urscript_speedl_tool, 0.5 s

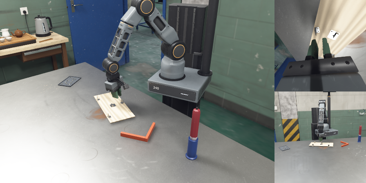R -126 651 1199, 10 99 13, -57 16 -80, 16. Base. Camera 1477, -1 47 88, 100 2 0

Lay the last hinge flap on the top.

speedl(in_tool([0.000, 0.000, 0.000, 0.00, -0.01, -0.01]), a=5)
rq_move(217)
set_base([0.000, 0.000, 0.000])
